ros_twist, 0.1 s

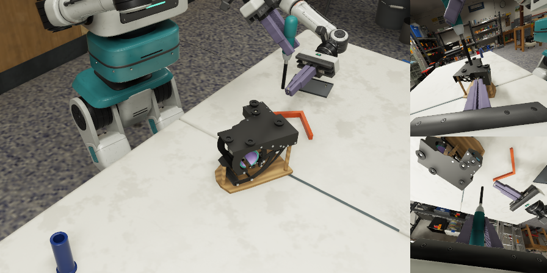R 517 198 340, 66 26 -70, -37 93 0, 29. L 494 253 166, 12 -96 -27, -99 -9 -14, 2. Base. Camera 1258 -737 971, -59 51 -63, 64 77 2

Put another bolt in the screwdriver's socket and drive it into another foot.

right_twist: {linear: {x: 0.000, y: 0.000, z: 0.000}, angular: {x: 0.00, y: 0.00, z: 0.00}}
right_gripper: {position: 0.000}
left_twist: {linear: {x: 0.037, y: -0.088, z: 0.036}, angular: {x: -0.40, y: 0.39, z: 0.27}}
left_gripper: {position: 0.000}
cmd_vel: {linear: {x: 0.000, y: 0.000}, angular: {z: 0.00}}
